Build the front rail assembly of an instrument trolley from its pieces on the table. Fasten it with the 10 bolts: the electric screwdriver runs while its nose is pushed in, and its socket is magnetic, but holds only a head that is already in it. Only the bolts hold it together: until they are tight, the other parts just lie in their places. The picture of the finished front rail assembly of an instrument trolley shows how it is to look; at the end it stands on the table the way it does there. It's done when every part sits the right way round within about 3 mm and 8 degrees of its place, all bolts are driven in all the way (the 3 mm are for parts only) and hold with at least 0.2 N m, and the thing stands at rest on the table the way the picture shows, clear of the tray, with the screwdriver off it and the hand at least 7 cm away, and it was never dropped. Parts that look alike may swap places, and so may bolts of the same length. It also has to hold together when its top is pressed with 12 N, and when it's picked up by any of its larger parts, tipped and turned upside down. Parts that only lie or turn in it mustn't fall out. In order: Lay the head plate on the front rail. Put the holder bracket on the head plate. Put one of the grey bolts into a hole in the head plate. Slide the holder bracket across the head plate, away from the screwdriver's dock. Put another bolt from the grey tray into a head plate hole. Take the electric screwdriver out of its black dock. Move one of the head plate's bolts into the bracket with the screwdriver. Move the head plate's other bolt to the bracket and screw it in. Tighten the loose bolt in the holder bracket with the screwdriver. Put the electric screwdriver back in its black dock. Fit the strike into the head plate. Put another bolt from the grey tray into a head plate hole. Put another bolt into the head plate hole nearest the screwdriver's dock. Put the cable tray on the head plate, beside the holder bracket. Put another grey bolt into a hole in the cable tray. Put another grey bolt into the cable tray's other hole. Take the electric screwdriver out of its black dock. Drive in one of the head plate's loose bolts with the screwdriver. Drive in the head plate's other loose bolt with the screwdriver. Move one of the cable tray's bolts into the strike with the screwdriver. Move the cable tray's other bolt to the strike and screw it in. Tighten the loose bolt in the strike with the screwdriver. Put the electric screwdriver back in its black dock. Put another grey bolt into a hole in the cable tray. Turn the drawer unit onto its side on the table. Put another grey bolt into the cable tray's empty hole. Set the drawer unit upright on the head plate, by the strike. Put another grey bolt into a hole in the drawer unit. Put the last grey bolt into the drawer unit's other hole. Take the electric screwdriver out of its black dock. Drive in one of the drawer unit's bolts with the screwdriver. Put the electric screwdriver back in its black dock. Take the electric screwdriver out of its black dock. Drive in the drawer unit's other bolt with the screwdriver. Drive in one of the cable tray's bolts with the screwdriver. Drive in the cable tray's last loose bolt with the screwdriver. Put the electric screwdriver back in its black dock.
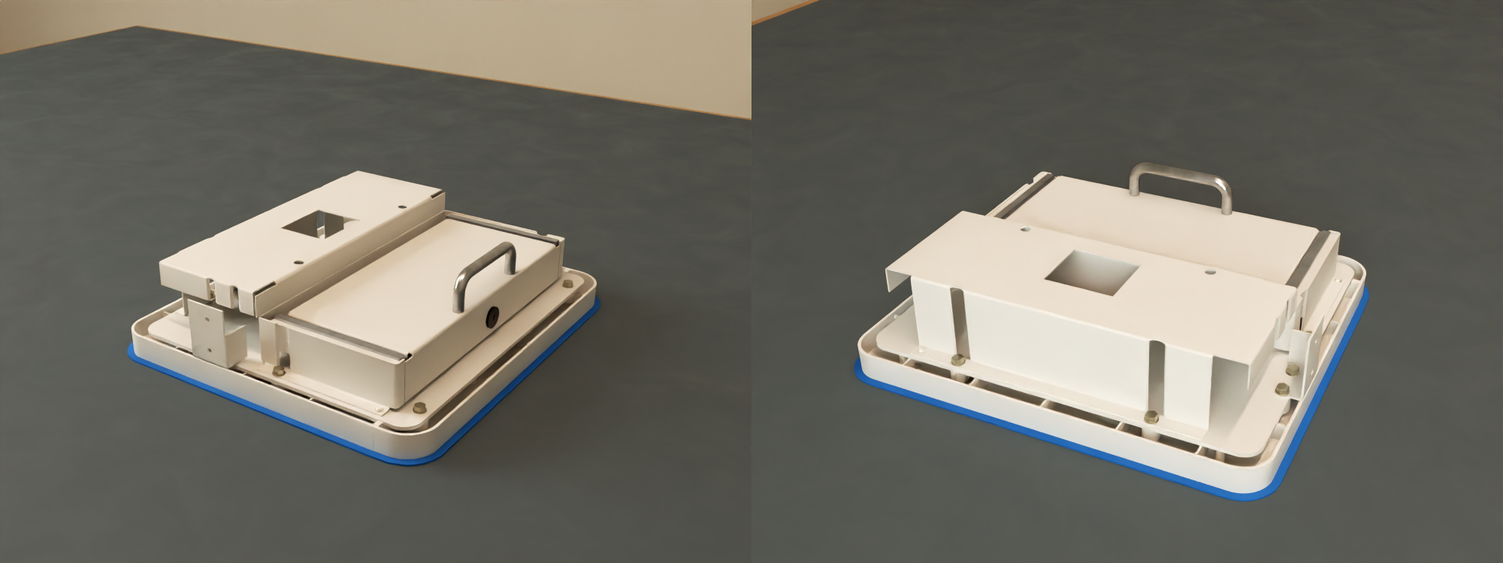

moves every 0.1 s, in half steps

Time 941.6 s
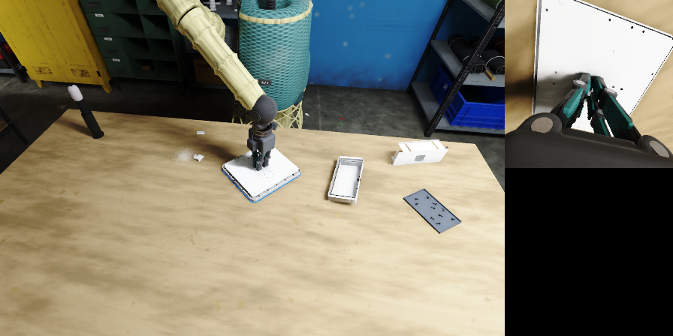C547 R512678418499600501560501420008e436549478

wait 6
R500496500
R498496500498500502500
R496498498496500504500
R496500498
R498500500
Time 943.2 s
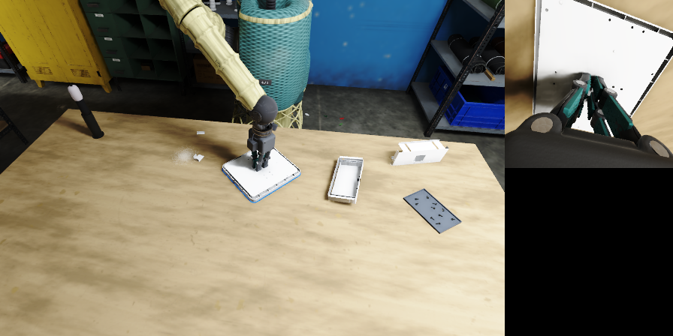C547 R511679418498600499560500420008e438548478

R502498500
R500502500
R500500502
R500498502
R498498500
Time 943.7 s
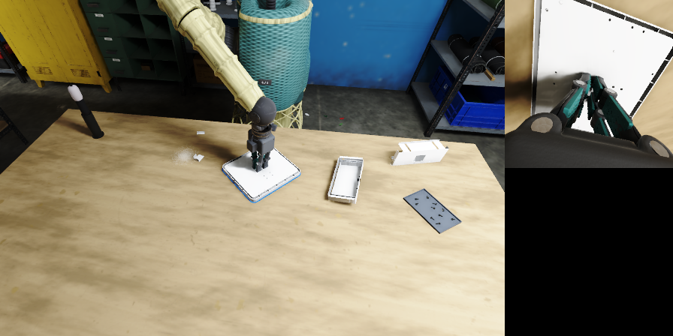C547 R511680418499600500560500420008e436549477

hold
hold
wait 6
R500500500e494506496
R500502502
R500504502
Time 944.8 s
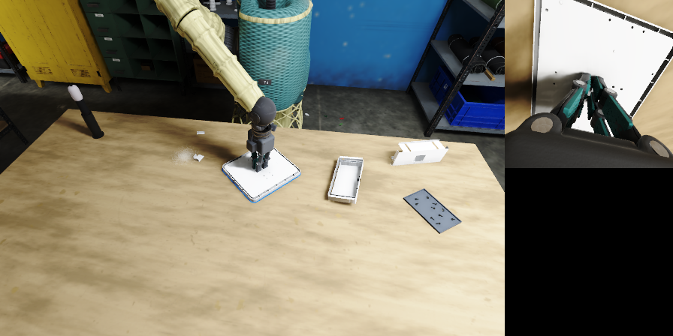C547 R511680418499600500560500420008e435550477

hold
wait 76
R500504502500500500514
R500508502500500500508
hold
hold
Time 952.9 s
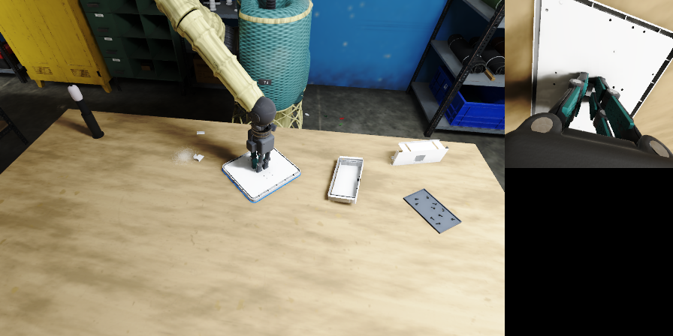C547 R511680418500600499560500420015e435550477

hold
hold
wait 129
R500500500
R500486500
R500464500
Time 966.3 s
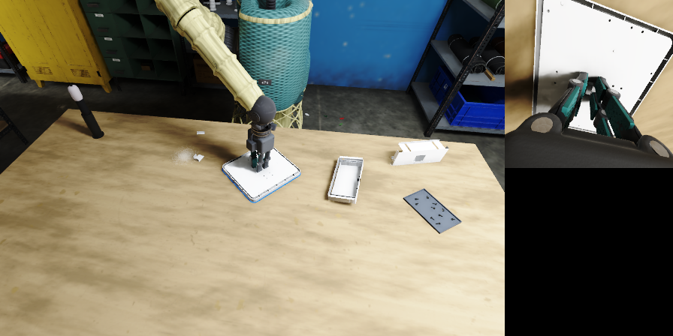C547 R511678418499600500560500420016e435550477

R500436504
R500416504
R502404502
R504402500
R504410498502500500500e485480531
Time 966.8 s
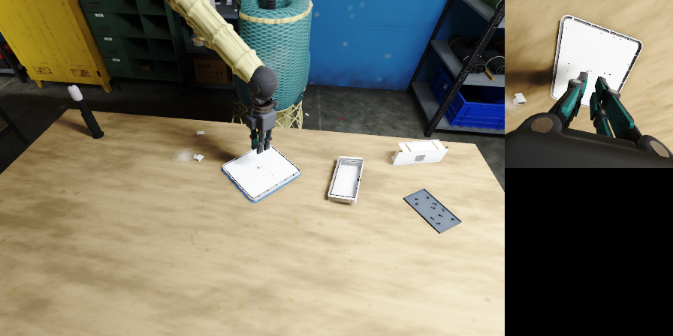C547 R511654418500600499560500420016e431541487

R500426496
R498448496
R500468500
R502488500
hold
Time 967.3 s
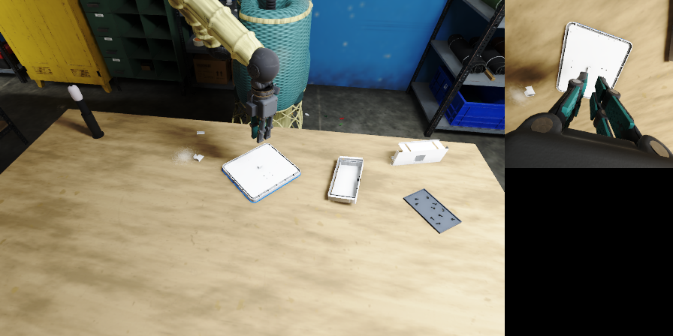C547 R511644418500600500560500420016e429538492

hold
hold
hold
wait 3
B508500500
B521500500
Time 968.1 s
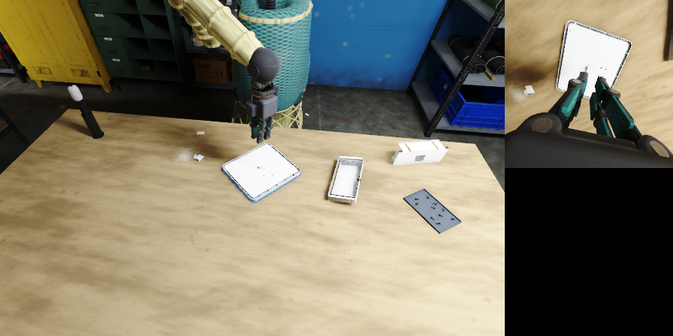C547 R511643416499600500560500420016e429539490

B529500500
B525500500
B514500500
R498492508 B504500494
R484496505498502500500 B500500484
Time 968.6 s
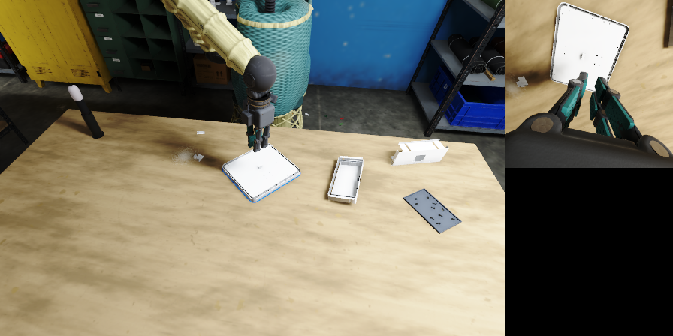C547 R507644407499600500559500419016e427539481

R462500504500506500500 B500500471
R448500508500510500500 B501500459
R443498511500510500500 B500500449
R445498515500510500500 B499500440
R451500516500510500500e463502526 B500500432
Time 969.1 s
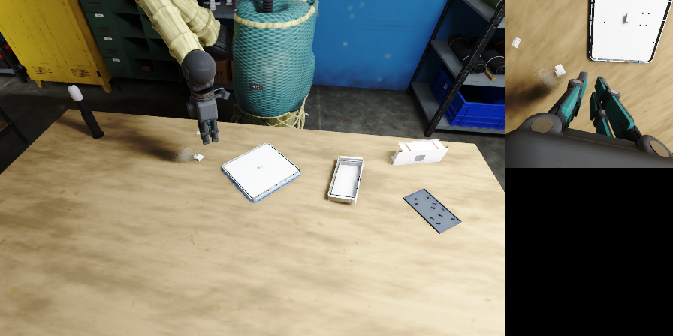C547 R464644417499600500535500407016e407537506

R459498516500508500500 B500500427
R469500513500506500500 B500500425
R481498513 B500500424
B500500425
R500500500 B500500430
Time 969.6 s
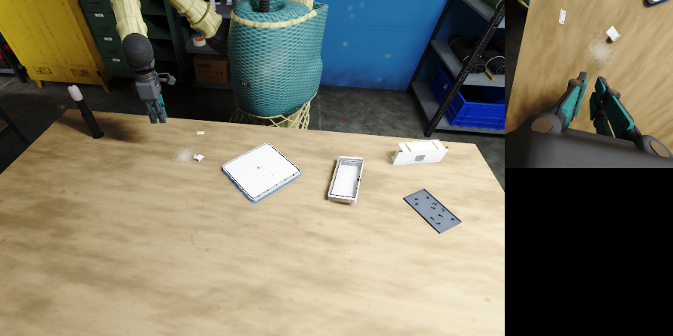C547 R418644444500600500504500400016e389538546

R510500490 B500500436
R521500483500496500500 B500500444
R527500475500494500500 B500500454
R531500469502492500500 B500500465
R538500462502490502500 B500500477
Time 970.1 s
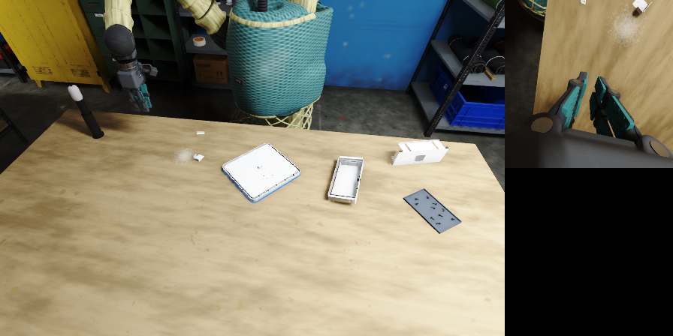C547 R403644458500600501492501400016e389538567

R542500456500490502500 B500500490
R542500456500490500500
R536502464500492500500
R523500477498494500500
R513498489
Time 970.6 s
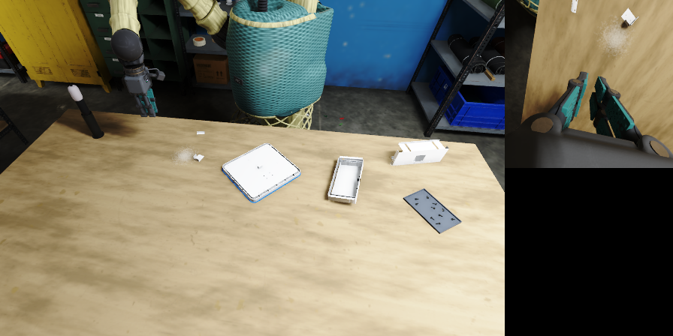C547 R411644450499600500498500400016e393538559

hold
hold
hold
hold
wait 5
R500504500
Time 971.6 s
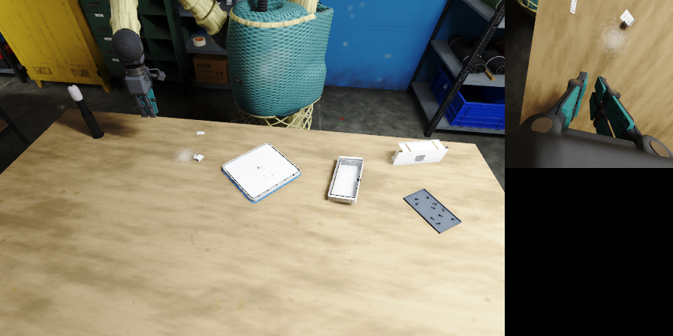C547 R412644450500600500498500400016e393538559

R500514500e500514500
R502528500e500530500
R500542500e500544500
R500550500e500554500
R500558500e502562502
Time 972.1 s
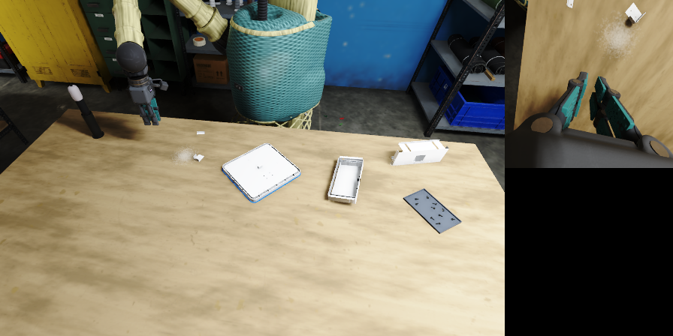C547 R412655450499600500498500400016e393547558

R500562500e504568502
R500566500e506574504
R502564500e510576506
R500556500e516574509
R500548500e519570513
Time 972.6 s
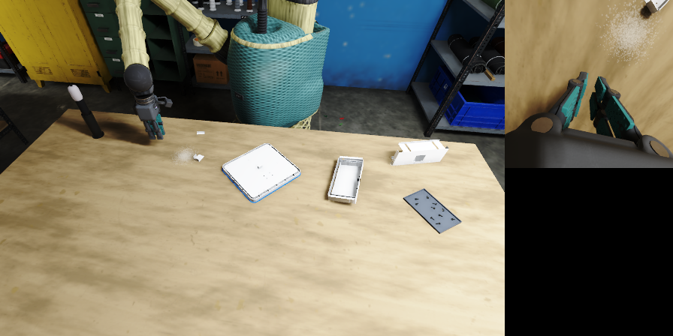C547 R412672450500600500498500400016e391561557

R502536498e519560513
R502524498e519548513
Re519530513
hold
hold
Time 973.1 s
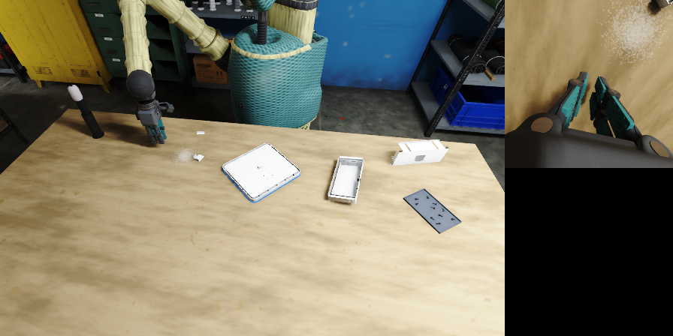C547 R412676450500600500498500400016e393570559

R500500500
hold
hold
hold
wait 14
R502498500500498502503
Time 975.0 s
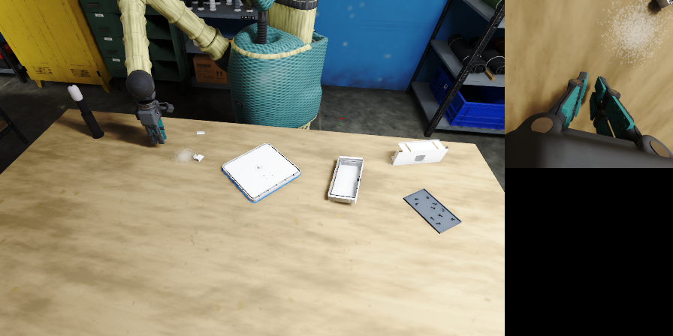C547 R412676450499600500498500400017e393570559

R508492504496490506500
R514486507493482512504
R520482507491478518500
R522486505489474522504
R522490505489474524500
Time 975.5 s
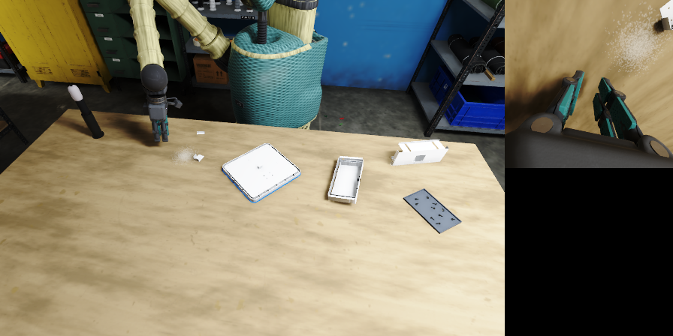C547 R416673452486599491518493402028e399564562

R518492503489474524500
R516494499489476524503
R516494499487476523505
R518494499487476523500e549472512
R518492497487478525503
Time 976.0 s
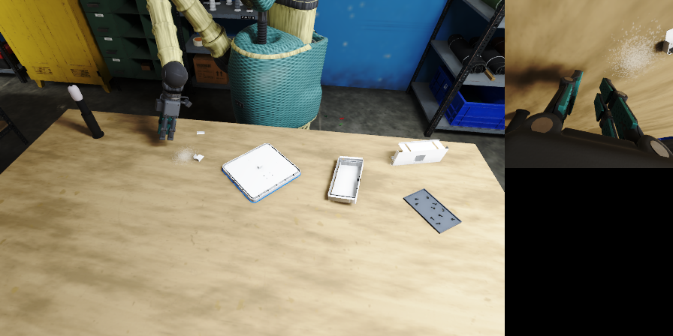C547 R420671451468591474542489410036e411555565

R518494495485478525500
R520496493485478523500e564470503
R518498495485480523500e556476501
R518498493483480523505e534486500
R522498493481478523500e508496496
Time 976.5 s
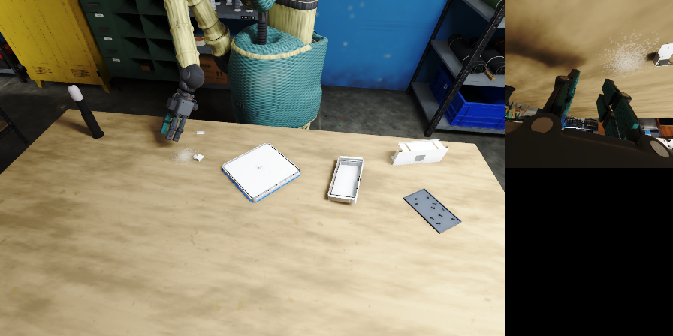C547 R425670450456577453562488422041e426549565

R522500493481478523500e488506493
R522502491481480523503e472516489
R527500487481480523506e467520484
R529498485479480523500
R533498484479480523500
